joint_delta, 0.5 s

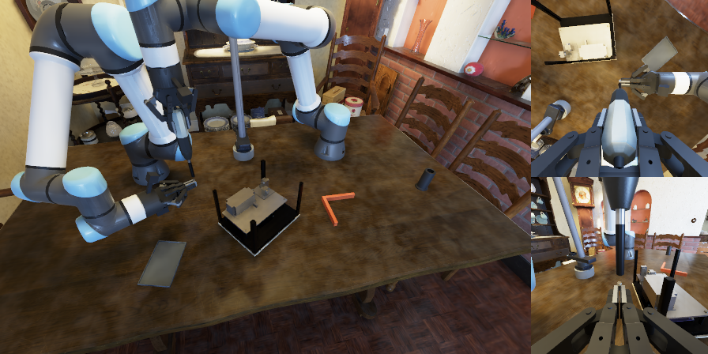R joints -20 17 122 55 50 4, 352 -219 918, -50 86 -8, 87 50 0, 2. L joints 54 26 53 79 90 -96, 343 -199 1139, -1 1 -100, 50 -87 -1, 32. Camera 957 -89 1446, -74 15 -66, 20 98 0

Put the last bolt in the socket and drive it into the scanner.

R500499499498500500498 L501497517515500501490
